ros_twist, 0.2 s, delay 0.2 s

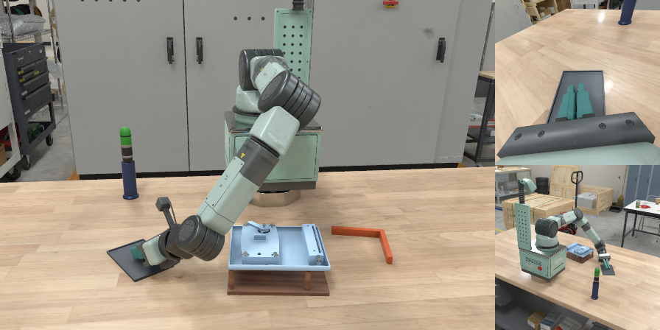R 336 -356 22, -62 -63 -47, -71 70 0, 7. Camera 1257 -218 573, -93 11 -35, 11 99 1

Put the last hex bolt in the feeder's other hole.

twist: {linear: {x: 0.000, y: 0.021, z: 0.049}, angular: {x: 0.02, y: -0.04, z: -0.07}}
gripper: {position: 0.005}
